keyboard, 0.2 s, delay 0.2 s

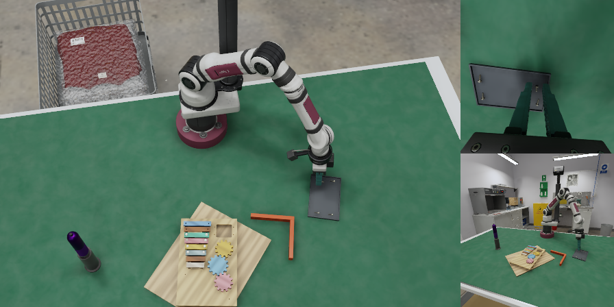R 267 1477 765, 12 99 -1, 11 0 99, 18. Camera 1504, -1 87 50, 100 1 0

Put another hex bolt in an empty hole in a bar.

> x6
